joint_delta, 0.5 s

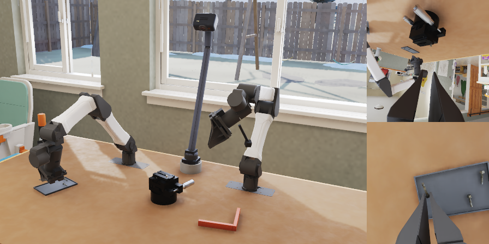R joints -7 40 73 71 111 -78, 461 -450 50, -10 -34 -93, -95 31 -1, 8. L joints 6 -35 112 67 48 -43, 248 187 235, 36 -71 -61, 90 45 0, 17. Camera 1555 667 728, -87 -40 -28, -42 91 2

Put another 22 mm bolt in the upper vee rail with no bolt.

R571345662418464611496
